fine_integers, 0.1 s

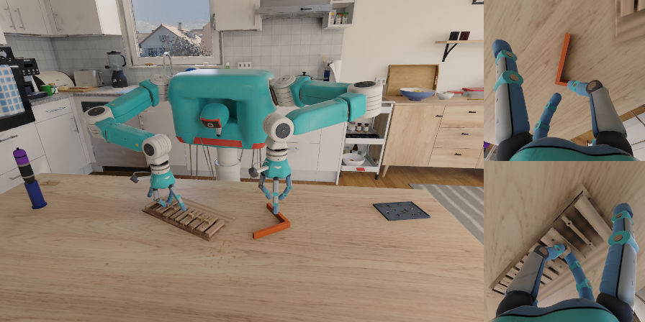R 413 -85 37, 0 0 -100, -96 28 0, 4, tips 0 -8 124, 86 0 116, 0 9 124, -87 0 115. L 414 300 124, 0 0 -100, 18 -98 0, 18, tips 0 15 123, 90 0 114, 0 -16 123, -96 0 109. Base. Camera 1090 404 535, -88 -27 -40, -28 96 -2
41316,-8490,3651,18868,-25102,-38,391,0,-815,12381,8623,0,11636,0,916,12387,-8707,0,11548,41368,30032,12398,31255,2822,-7,1756,0,1533,12306,8999,0,11382,0,-1563,12346,-9608,0,10870,0,0,0

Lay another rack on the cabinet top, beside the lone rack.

41303,-8478,3393,18872,-25109,-50,0,0,-347,12104,8615,0,11643,0,151,12003,-8693,0,11559,41369,30029,12398,31254,2822,-7,1780,0,1627,12306,9384,0,11035,0,-1574,12344,-9552,0,10898,0,-1,1
